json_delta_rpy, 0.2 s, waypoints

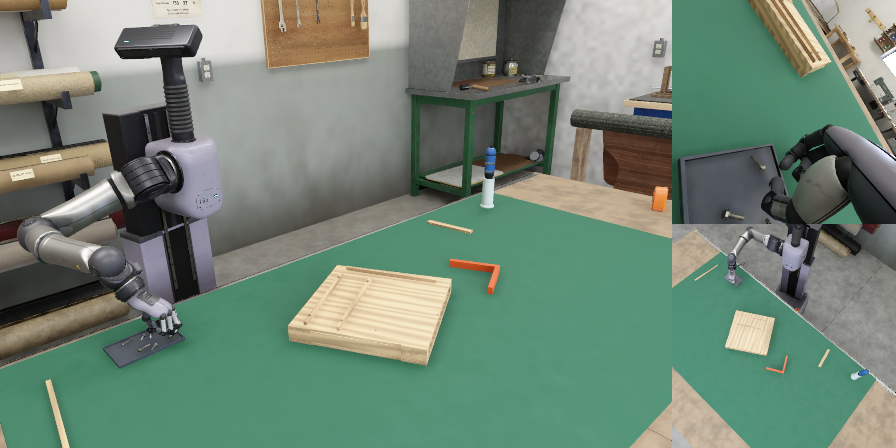R 368 -371 19, 0 0 -100, 93 37 0, 4, tips 14 28 91, 15 51 91, 6 36 62, -9 34 55. Base. Camera 1280 -929 654, -56 74 -37, 81 59 -4

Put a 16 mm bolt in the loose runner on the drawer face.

{"arm": {"position": {"x": -3.7, "y": 16.3, "z": -9.5}, "rotation": {"roll": 0.7, "pitch": -0.3, "yaw": 3.5}, "grip": 0.05, "thumb": {"thumb_x": -0.2, "thumb_y": 0.0, "thumb_z": -0.2}, "index": {"index_x": -0.1, "index_y": -0.2, "index_z": 0.0}, "middle": {"middle_x": 0.0, "middle_y": 0.0, "middle_z": 0.1}, "ring": {"ring_x": 0.0, "ring_y": 0.1, "ring_z": -0.1}}, "base": {"forward": 0.0, "left": 0.1, "turn_left": 0.0}}
